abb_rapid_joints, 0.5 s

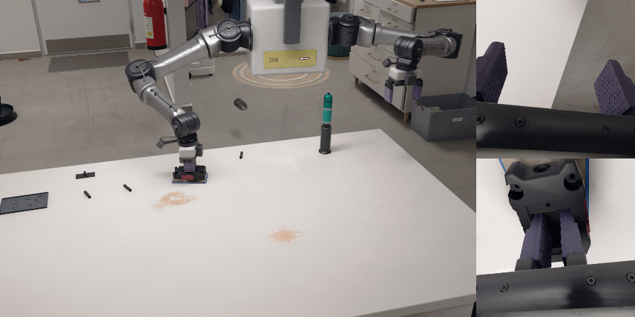R joints 47 68 -67 104 72 -77 -47, 448 -411 36, 1 3 -100, -99 15 0, 14. L joints 73 71 -65 126 91 -100 62, 402 341 248, 1 0 -100, -14 99 0, 94. Torso joints 295. Base. Camera 2122 -391 948, -88 8 -46, 10 100 -2
T_ROB_R: MoveAbsJ [47.1,68.2,-66.5,104.2,72.1,-76.5,-46.7], vmax, fine, tool0;
T_ROB_R: g_MoveTo 13.8;
T_ROB_L: MoveAbsJ [72.7,71.2,-64.7,126.0,90.5,-100.2,61.8], vmax, fine, tool0;
T_ROB_L: g_MoveTo 94.0;
Set_torso [295.4];
Set_base [0.0,0.0,0.0];

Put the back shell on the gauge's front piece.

T_ROB_R: MoveAbsJ [47.1,67.0,-66.9,104.3,70.7,-77.3,-45.6], vmax, fine, tool0;
T_ROB_R: g_MoveTo 25.5;
T_ROB_L: MoveAbsJ [72.7,71.4,-64.7,125.9,90.6,-100.2,61.6], vmax, fine, tool0;
